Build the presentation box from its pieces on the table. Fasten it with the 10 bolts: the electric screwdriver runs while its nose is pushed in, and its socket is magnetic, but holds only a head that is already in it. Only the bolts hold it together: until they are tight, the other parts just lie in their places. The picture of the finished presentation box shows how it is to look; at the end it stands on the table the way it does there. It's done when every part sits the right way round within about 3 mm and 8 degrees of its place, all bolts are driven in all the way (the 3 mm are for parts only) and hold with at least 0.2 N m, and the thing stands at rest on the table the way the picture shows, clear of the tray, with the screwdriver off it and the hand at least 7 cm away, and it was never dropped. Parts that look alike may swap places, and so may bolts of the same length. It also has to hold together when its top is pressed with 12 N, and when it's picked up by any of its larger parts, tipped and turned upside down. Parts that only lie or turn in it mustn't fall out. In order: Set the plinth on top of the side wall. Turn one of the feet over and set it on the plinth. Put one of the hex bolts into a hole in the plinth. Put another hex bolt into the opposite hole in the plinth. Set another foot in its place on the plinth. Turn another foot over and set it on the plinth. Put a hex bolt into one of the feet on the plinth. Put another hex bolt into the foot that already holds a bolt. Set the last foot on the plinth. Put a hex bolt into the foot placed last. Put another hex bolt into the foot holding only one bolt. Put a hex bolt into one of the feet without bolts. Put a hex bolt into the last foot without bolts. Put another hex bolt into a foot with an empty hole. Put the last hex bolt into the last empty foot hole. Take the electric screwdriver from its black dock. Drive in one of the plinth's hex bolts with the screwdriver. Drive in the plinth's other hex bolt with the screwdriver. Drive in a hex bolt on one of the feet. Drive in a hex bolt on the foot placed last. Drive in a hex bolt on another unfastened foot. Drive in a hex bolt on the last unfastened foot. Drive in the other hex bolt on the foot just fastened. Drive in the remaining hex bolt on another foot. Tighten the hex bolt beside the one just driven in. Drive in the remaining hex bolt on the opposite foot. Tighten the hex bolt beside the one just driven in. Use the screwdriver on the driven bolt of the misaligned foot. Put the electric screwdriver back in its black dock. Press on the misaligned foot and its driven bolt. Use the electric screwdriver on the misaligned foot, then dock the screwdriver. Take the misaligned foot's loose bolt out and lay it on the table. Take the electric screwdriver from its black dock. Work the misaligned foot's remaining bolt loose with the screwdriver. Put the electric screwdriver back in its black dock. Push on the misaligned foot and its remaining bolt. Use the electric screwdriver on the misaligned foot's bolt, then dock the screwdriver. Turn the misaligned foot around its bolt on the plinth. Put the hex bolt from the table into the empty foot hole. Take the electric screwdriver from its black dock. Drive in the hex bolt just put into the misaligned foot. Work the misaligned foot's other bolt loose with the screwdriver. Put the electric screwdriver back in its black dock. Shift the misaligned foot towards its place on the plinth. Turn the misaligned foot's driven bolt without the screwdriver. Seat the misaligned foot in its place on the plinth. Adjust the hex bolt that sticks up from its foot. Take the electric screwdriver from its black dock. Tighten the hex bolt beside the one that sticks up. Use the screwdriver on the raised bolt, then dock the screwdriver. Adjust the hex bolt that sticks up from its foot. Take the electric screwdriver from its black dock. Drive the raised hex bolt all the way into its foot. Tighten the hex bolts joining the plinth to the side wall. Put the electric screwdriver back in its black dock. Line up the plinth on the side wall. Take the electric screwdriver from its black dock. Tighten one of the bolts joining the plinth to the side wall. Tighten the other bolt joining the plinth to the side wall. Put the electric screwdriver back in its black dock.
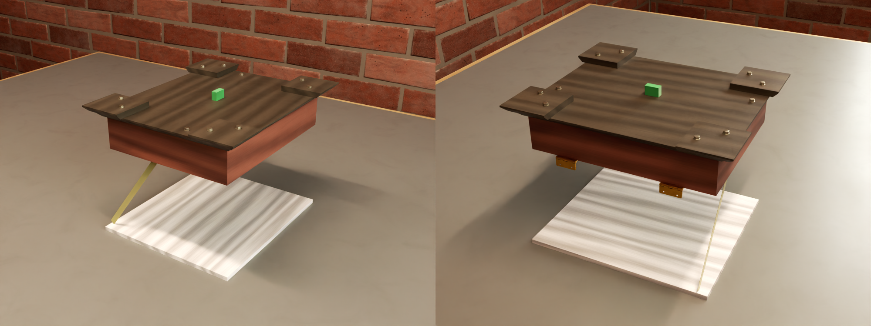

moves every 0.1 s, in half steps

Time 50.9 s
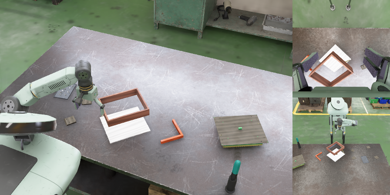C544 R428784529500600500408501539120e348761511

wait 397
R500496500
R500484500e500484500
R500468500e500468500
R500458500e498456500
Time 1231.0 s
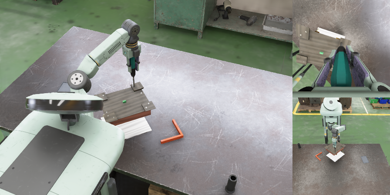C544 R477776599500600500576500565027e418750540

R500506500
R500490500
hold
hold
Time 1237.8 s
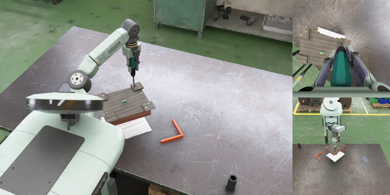C544 R476775599500600500576500565027e418749540

hold
hold
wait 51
R500508500
R500518500
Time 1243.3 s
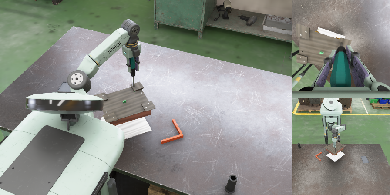C544 R476776599500600500576500565027e418750540

R500512500
R500494502
R500490502
hold
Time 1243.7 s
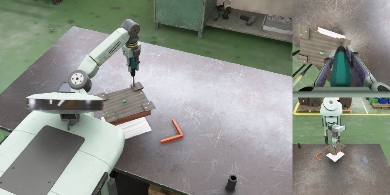C544 R476775600500600499576501565027e419749540

R500498498
hold
R500508500e495512505
R500518500
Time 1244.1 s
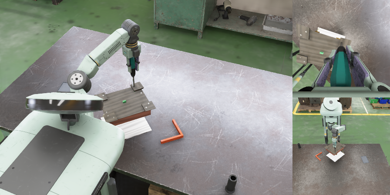C544 R476776599500600500576500565027e418750540

R500512500
R500494502
R500490502
hold
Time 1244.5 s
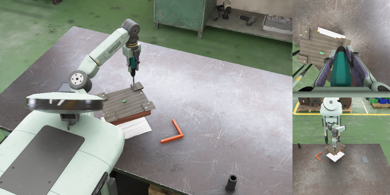C544 R476775599500600499576501565027e419750540

R500498500
hold
R500508500
R500518500
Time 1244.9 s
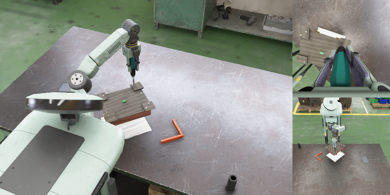C544 R476776599500600500576500565027e418750540

R500512500
R500494500
R502490500
R502496500500502500500
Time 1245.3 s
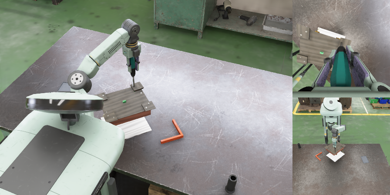C544 R477775599499600500576501565027e418750540

R500498498
hold
R500508500
R500520500
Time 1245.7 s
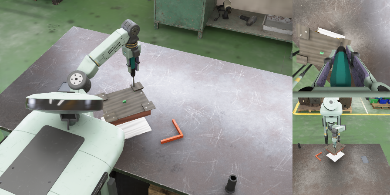C544 R476776599500600501576500565027e418750540

R500512500
R500492502
R500490502
hold
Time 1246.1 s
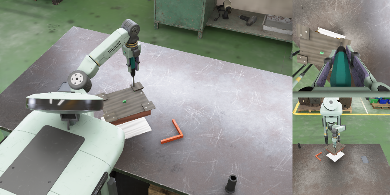C544 R476775599499600500576500565027e418750540

R500498500
hold
hold
hold
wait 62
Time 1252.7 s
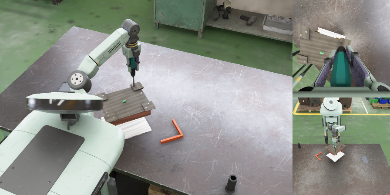C544 R476775599500600500576500565027e418750540

hold
hold
hold
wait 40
R500500500
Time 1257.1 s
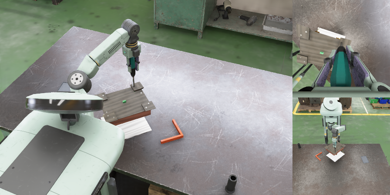C544 R476775599500600500576500565027e418750540

R500508500
R500516500
hold
hold
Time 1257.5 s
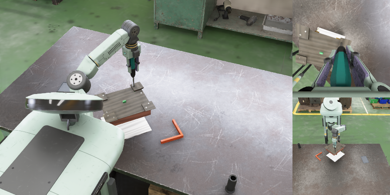C544 R476776599500600501575500566027e417751540

hold
hold
hold
hold
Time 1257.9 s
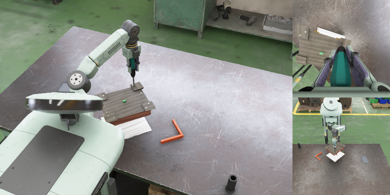C544 R476776599500600501576500565027e417751540

hold
hold
hold
hold
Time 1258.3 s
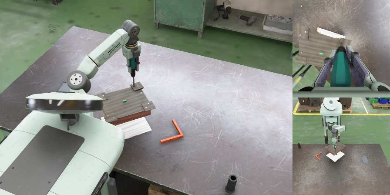C544 R476776599500600501576500565027e417751540

hold
hold
hold
hold
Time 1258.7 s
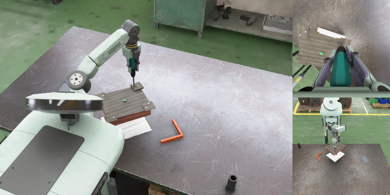C544 R476776599500600500576500565027e418751540

hold
hold
hold
hold
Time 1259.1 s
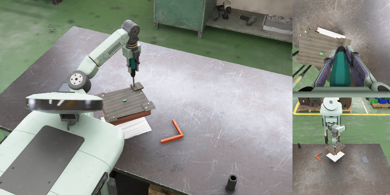C544 R476776599500600500576500565027e418751540

hold
hold
R500500502
R500494502
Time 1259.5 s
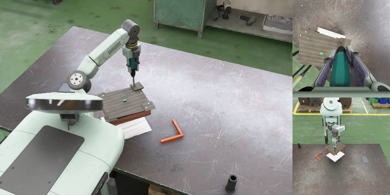C544 R476776599500600500576500565027e418750540

R500494500
R500498500
R500506500
R502514502
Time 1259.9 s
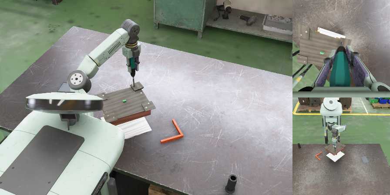C544 R476776599500600500576500565027e418750540

R502516502
hold
hold
R500508502
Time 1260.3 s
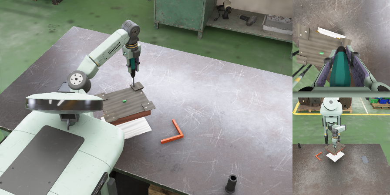C544 R476776599499600500576500565027e418751540

hold
hold
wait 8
R500500502
R500490502
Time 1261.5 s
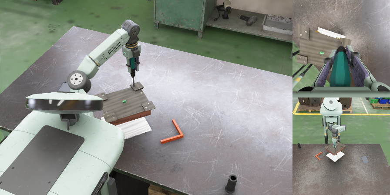C544 R476776599500600500576500565027e418750540

hold
hold
R502498500
hold
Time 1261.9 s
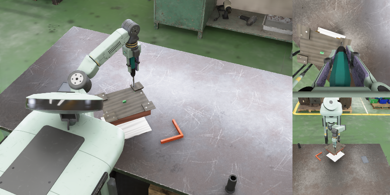C544 R476775599499600500576501565027e418750540

hold
hold
hold
hold
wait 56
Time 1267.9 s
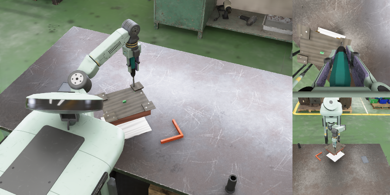C544 R476775599499600500576501565027e418750540

hold
hold
hold
hold
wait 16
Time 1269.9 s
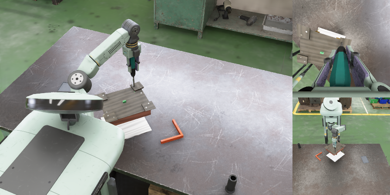C544 R477775599499600500576501565027e418750540

hold
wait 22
R500494500
R500490500
R500488500
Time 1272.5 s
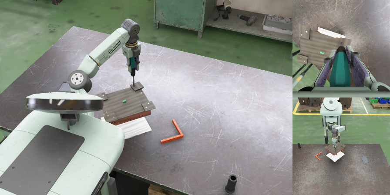C544 R477775599500600500576500565027e419750540

R500490500
R500496500
R500498500
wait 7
R500494500
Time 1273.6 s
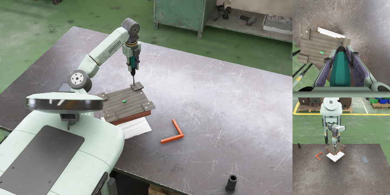C544 R477774599500600500576500565027e419749540

R500490500
R503488495
R507488493
R509490492
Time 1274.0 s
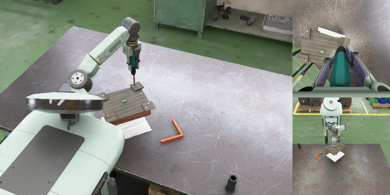C544 R477772599500600500576500565027e420748540

R507494493
hold
hold
hold
hold
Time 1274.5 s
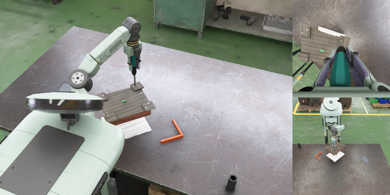C544 R478772598500600500576500565027e420748540

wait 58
R498500502
R497502505498500500500
R493504507
R493506507
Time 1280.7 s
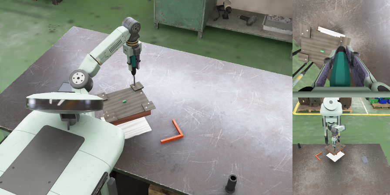C544 R477773599500600499576501565027e420749540

R495506505
R496506503498500502500
R498506502
R500506500
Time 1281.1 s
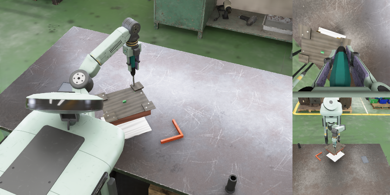C544 R477774600499600498576502565027e420749540

R502504500
R500502498
R500502498
hold
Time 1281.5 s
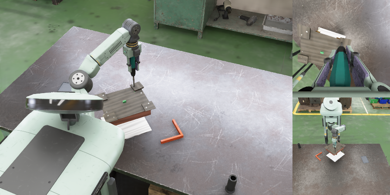C544 R477775600499600499576502565027e420750540

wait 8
R500500500
R500508500
R500514498
hold
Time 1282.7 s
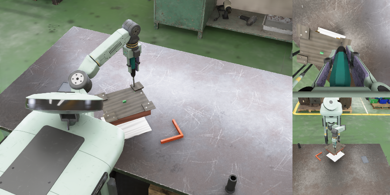C544 R477776599499600499576501565027e419750540

R500510500
hold
R500510500
hold
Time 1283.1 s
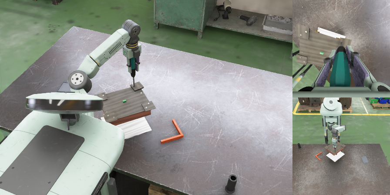C544 R477776599499600500576501565027e419750540

hold
hold
hold
hold
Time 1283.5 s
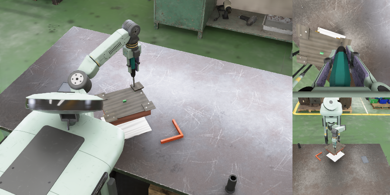C544 R477776599499600500576501565027e418750540

hold
hold
hold
hold
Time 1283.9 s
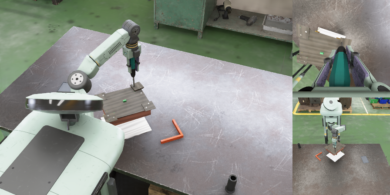C544 R477776599499600500576501565027e418750540

hold
hold
hold
hold
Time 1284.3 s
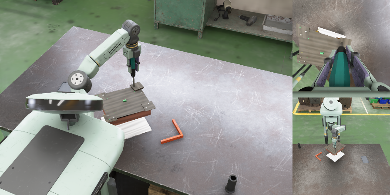C544 R477776599499600499576501565027e419750540

hold
hold
hold
hold
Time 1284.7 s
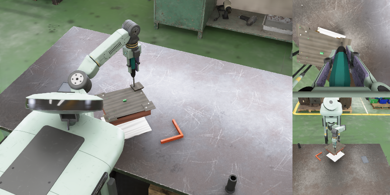C544 R477776599499600499576501565027e418750540

hold
hold
hold
hold
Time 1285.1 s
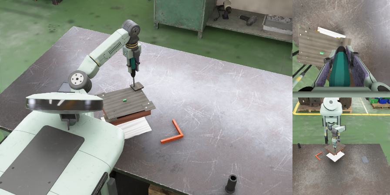C544 R477776599499600499576501565027e419750540

hold
hold
hold
hold
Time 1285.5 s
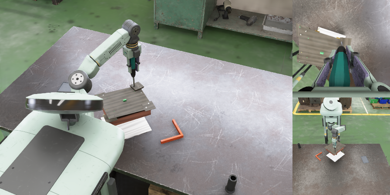C544 R477776599499600499576501565027e419750540

hold
hold
hold
hold
